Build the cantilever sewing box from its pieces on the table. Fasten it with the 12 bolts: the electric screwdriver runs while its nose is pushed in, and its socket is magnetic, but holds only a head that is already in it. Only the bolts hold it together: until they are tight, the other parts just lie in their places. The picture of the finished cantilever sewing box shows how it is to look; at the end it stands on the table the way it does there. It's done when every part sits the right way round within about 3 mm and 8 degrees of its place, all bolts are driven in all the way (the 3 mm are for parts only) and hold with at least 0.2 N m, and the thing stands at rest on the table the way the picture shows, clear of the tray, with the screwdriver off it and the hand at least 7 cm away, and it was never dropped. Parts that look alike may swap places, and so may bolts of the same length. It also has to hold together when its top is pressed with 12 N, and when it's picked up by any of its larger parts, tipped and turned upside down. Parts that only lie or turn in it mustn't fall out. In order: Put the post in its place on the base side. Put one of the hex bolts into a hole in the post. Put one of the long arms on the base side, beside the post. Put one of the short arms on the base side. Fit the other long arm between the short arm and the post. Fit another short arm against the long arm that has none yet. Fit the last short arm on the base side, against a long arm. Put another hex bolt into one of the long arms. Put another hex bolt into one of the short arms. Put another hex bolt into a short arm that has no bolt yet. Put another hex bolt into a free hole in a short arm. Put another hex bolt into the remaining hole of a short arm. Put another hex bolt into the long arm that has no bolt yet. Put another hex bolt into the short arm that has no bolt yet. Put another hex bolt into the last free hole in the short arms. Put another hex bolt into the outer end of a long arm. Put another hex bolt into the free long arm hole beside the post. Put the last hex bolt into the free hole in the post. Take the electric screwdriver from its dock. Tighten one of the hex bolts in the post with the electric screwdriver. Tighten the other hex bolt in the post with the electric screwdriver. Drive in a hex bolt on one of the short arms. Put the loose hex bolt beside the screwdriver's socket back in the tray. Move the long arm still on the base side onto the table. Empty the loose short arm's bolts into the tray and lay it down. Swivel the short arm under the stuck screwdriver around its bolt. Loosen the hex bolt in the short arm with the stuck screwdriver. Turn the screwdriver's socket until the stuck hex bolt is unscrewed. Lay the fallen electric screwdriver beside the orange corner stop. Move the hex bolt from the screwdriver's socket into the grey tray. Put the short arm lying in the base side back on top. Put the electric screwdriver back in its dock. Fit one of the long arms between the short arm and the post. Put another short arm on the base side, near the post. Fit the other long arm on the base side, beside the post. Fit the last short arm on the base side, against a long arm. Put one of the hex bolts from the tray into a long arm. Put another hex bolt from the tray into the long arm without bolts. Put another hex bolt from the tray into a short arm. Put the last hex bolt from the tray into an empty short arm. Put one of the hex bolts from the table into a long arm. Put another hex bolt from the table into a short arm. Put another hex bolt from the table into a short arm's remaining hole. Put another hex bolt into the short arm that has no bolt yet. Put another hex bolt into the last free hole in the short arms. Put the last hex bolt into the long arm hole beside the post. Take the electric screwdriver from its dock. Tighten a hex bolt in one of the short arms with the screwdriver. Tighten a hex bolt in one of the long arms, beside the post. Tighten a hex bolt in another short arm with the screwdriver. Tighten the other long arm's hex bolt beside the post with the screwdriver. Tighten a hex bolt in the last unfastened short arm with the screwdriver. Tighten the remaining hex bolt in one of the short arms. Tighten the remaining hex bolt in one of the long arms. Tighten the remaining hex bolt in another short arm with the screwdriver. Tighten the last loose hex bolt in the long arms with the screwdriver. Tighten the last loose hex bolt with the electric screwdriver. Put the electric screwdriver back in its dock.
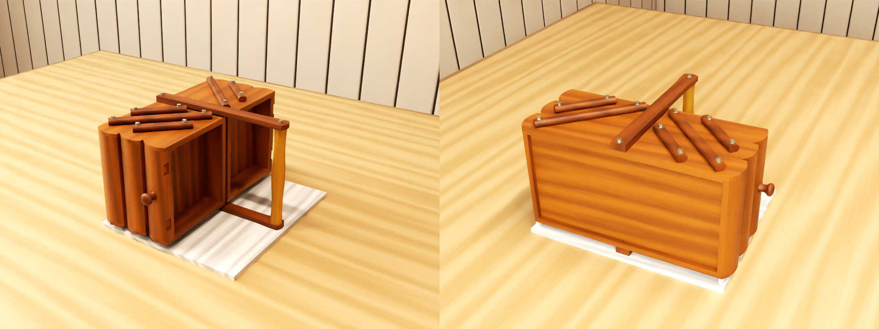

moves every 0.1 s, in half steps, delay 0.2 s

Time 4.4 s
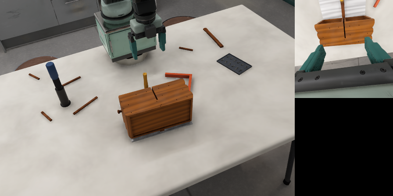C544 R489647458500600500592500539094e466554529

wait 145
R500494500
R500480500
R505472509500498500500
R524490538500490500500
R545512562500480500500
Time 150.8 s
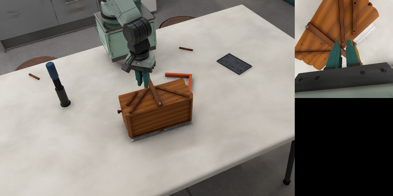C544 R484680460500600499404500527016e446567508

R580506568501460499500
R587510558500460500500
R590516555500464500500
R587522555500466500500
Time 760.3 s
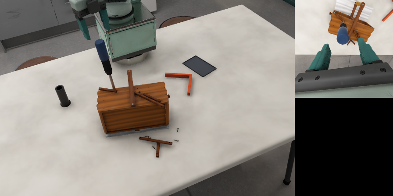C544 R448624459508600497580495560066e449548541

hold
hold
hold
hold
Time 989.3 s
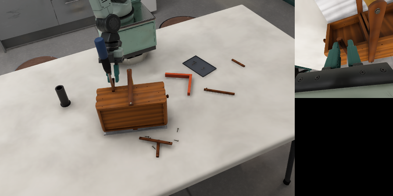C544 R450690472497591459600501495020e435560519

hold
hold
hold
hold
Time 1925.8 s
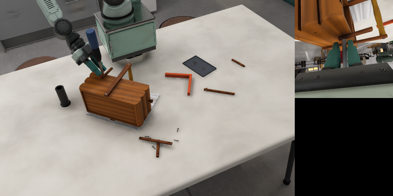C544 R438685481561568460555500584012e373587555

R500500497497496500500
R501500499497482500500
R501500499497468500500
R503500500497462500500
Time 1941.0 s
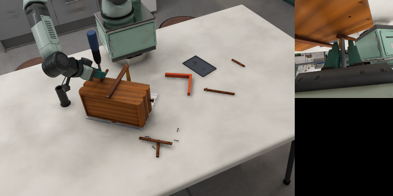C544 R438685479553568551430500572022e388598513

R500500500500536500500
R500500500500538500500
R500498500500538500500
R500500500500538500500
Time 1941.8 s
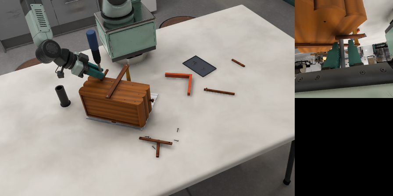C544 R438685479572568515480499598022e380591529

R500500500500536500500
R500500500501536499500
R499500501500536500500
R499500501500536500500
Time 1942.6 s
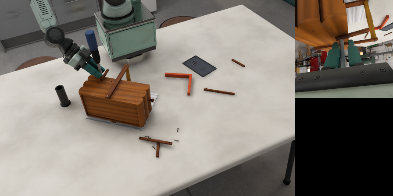C544 R438685479568568474536500593023e376586547

R501500501500532500500
hold
R500500500497504500500
hold
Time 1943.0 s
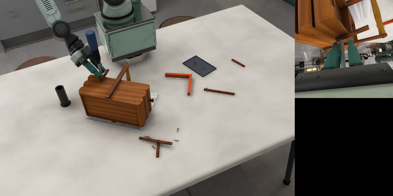C544 R438685479561568460555499584022e374587552

R500500500500500500500
hold
hold
hold
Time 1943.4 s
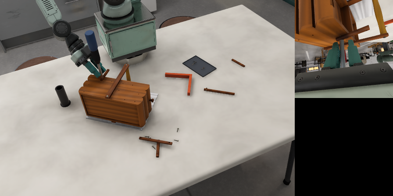C544 R438685479561568459555500583022e374587553

hold
hold
hold
hold
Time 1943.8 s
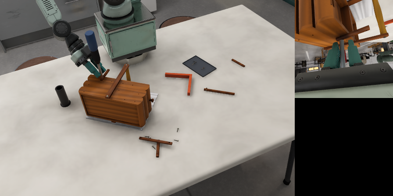C544 R438685479561568460555500583023e374587553

hold
hold
hold
hold
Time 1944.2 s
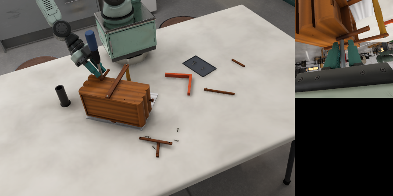C544 R438685479561568460555500584022e374587553

hold
hold
hold
hold
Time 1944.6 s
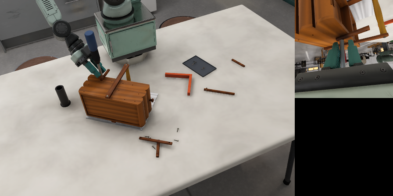C544 R438685479561568460555500584022e374587553

hold
hold
hold
hold
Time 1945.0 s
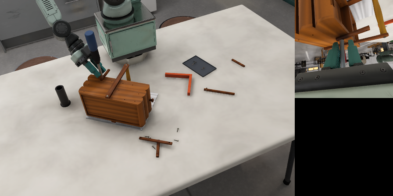C544 R438685479561568460555500584022e374587553

hold
R499500499
R497498494
R496498490
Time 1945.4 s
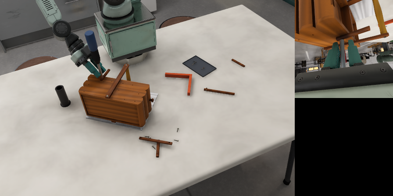C544 R438685479561568460555500584022e374587553

R497500494
hold
hold
hold
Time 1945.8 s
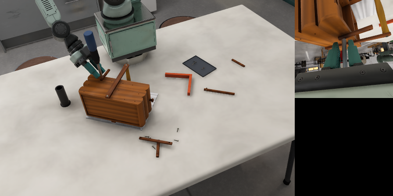C544 R437685478561568460555500584022e374587552

hold
hold
R500500500500500500478
hold
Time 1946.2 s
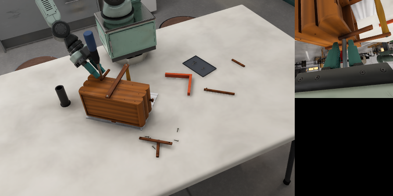C544 R437685478561568460555500584022e374587552

hold
hold
hold
R501500499499490501500
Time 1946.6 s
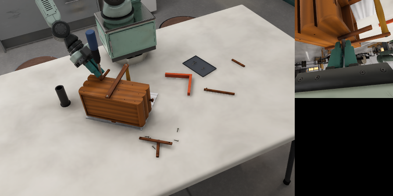C544 R437685478562568460555499583011e374587552

R501500499499474501500
R501500499497464500500
R504500499496462501500
R504500499496462501500
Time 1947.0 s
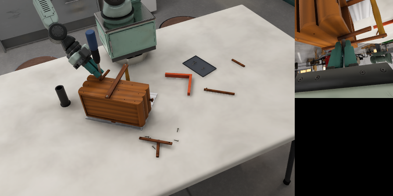C544 R437685478568568471541498591010e375587547

R504500499497462500500
R504500499497464500500
R504500499496462501500
R506500500496462501500
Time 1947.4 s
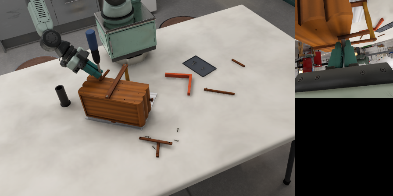C544 R436685478573568491514498599010e377588539

R506500500497464500500
R506500500496462498500
R506500500496462498500
R506500500496462498500
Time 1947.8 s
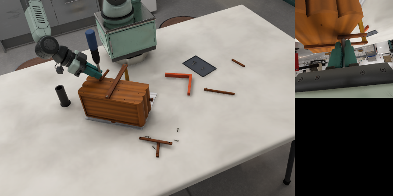C544 R436685478572568512486498599011e379591531

R504500499496462498500
R504500499496462498500
R506502500496464498500
R504502499496464498500
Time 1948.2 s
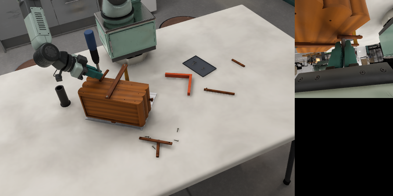C544 R437685478566568532457498590010e383595522

R503502500496462498500
R503500500497462497500
R504500499496462496500
R504500499494464497500
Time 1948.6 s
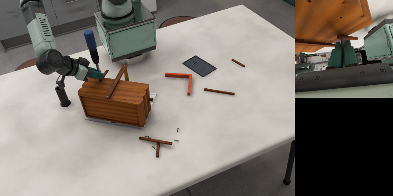C544 R437685478554568550434498575010e388599513

R504502499494464497500
R504502499496464496500
R504502499496464496500
R504502499496464496500
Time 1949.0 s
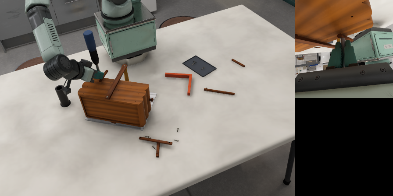C544 R437685478538568563415498553010e393601506

R504500499497462497500
R504500499499462496500
R504500499497464494500
R506502500497472494500
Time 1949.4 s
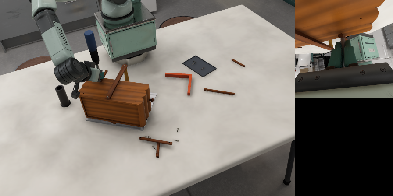C544 R436685478520568571404498528010e399602501

R504500502499486496514
R504500502499498496512
hold
hold
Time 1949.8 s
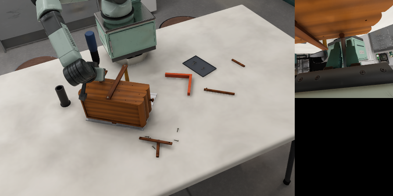C544 R437685478511568573401499516023e402603499

hold
R500500500500510500500
R500500500500524500500
R500500500499534499500
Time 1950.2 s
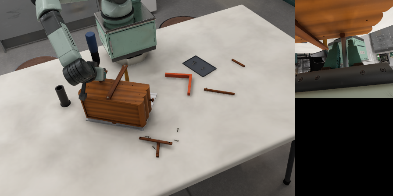C544 R437685478514568572402500519022e401603499

R500500500500538500500
R500500500500538500500
R500500500500538500500
R500500500500538500500
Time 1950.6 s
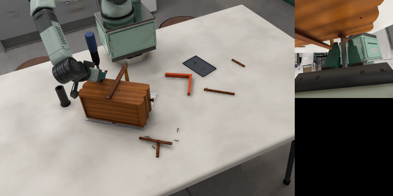C544 R437685478533568566410500544022e395601504

R500500500500536500500
R500500500500536500500
R500500500500538500500
R500500500499538499500
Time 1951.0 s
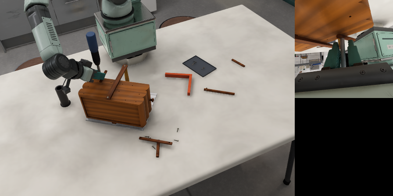C544 R437685478549568554426500568022e390599511

R500500500499536499500
R500498500500538500500
R500500500500536500500
R500500500500536500500
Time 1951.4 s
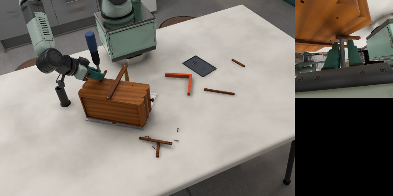C544 R437685478563568537449500586022e384596519

R500500500500536500500
R500500500500536500500
R500500500500536500500
R499498501500538500500
